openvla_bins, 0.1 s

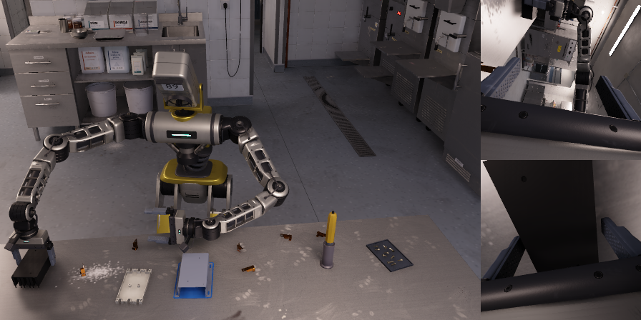R -705 350 1559, 0 87 49, -100 0 1, 106. L -306 221 1529, -100 -5 8, 0 -87 -49, 106. Base. Camera 1864, 0 -87 -49

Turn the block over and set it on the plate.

128 128 128 128 128 128 153 128 128 128 128 128 128 246 128 128 128
